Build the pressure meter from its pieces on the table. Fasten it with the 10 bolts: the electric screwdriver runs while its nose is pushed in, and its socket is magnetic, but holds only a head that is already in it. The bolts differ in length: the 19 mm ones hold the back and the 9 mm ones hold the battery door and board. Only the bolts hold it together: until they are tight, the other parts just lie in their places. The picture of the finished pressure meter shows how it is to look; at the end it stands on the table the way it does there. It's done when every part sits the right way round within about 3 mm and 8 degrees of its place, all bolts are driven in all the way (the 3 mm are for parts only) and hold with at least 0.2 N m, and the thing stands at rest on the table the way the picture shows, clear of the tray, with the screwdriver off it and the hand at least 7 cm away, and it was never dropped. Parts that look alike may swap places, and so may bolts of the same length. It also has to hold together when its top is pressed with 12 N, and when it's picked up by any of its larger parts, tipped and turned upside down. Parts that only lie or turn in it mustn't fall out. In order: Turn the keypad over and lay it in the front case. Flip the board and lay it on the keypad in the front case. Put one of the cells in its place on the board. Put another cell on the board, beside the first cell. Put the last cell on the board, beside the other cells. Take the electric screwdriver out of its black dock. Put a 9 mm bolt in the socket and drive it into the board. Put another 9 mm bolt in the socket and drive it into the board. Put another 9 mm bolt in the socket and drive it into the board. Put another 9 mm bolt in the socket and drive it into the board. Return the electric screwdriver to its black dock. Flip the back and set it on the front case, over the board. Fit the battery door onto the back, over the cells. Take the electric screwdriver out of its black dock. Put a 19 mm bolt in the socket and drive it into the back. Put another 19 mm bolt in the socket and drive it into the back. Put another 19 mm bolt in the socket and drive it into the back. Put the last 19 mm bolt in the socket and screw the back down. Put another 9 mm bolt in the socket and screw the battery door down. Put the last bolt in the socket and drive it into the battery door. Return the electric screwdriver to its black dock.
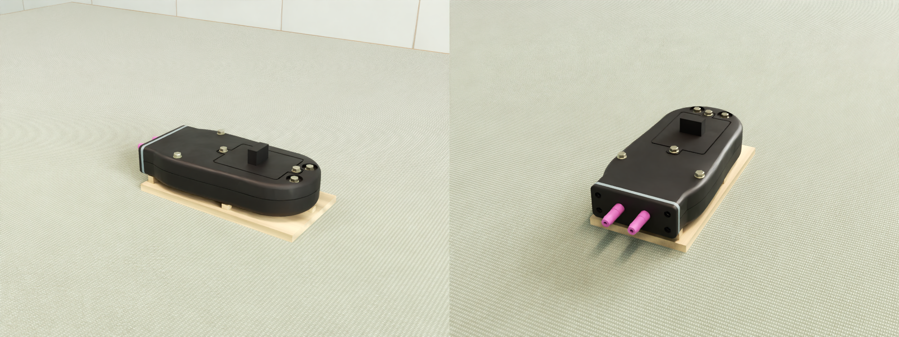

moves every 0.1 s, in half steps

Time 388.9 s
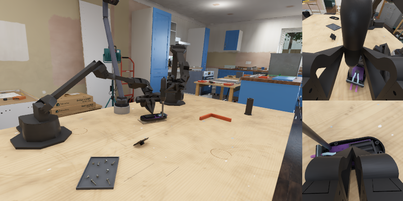C514 R511578482521571433405498468000 L524544483432533434430499571032

L501544510
hold
hold
L501544510
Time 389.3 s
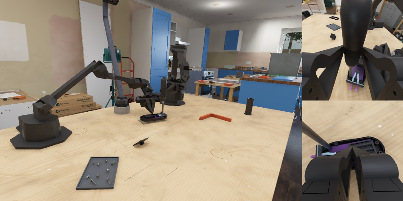C514 R511578482521571433405498468000 L524545483432533434430499571032

hold
hold
L501546510
hold
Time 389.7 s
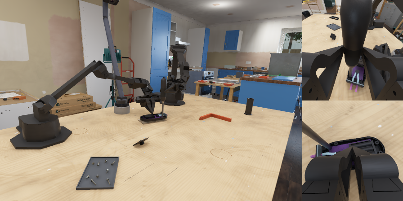C514 R511578482521571433405498468000 L524545483432533434430499571032

hold
hold
L501546510
hold
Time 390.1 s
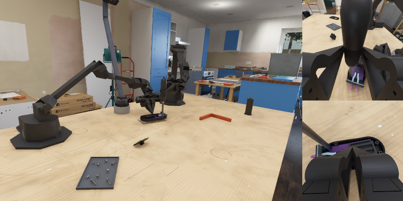C514 R511578482521571433405498468000 L524545483432533434430499571032

hold
L501546510
hold
hold
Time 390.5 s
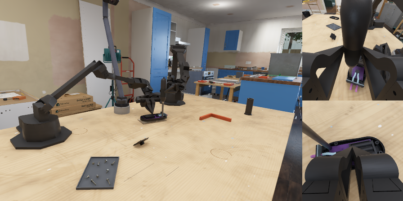C514 R511578482521571433405498468000 L524545483432533434430499571032

hold
L501546510
hold
hold
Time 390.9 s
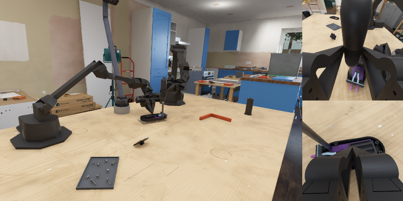C514 R511578482521571433405498468000 L524545483432533434430499571032

R491524502
L499546511
R491526502
hold
hold
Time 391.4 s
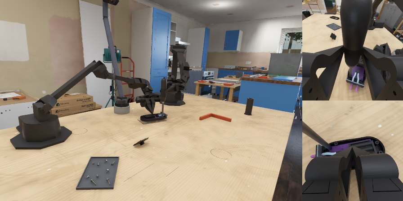C514 R511578482521571433405498468000 L524545483433532434430499571032

hold
hold
hold
hold
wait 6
